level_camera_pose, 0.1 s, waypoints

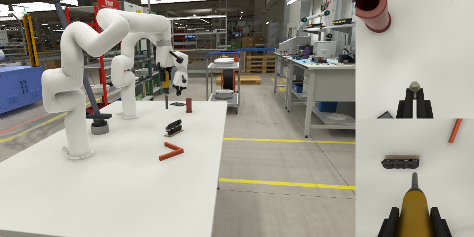R -70 180 1448, 0 100 0, -56 0 -83, 35. L -6 381 2043, -16 95 -25, -93 -23 -27, 4. Camera 507, -1 27 96, 100 4 0
R483545612500600500444500417035 L498595761484595475407477473004

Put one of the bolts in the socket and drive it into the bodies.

R483545612500600500444500417000 L498593736473587459406467493000
